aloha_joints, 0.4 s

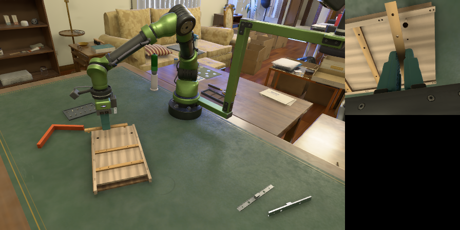R joints -36 36 -51 102 14 68 158, 423 -14 852, 0 1 -100, -42 -91 -1, 12. Camera 721 629 1331, -60 -60 -53, -73 69 5
[-0.627, 0.632, -0.884, 1.779, 0.248, 1.189, 2.763, 0.13]

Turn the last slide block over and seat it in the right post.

[-0.610, 0.604, -0.869, 1.833, 0.301, 1.141, 2.728, 0.01]
